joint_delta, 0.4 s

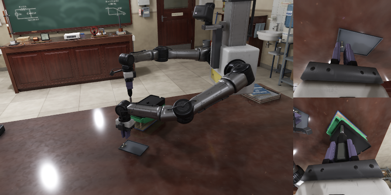R joints 95 4 -87 52 92 -96 41, 652 -8 272, -1 0 -100, 14 -99 0, 29. L joints 66 21 -59 51 59 -91 -98, 688 235 63, 2 1 -100, -85 52 -1, 13. Torso joints 279. Base. Camera 592 1327 779, -3 -91 -41, -100 6 -6

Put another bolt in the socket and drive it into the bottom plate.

R495503497509494507505471 L499502500505500498502500 B500500500
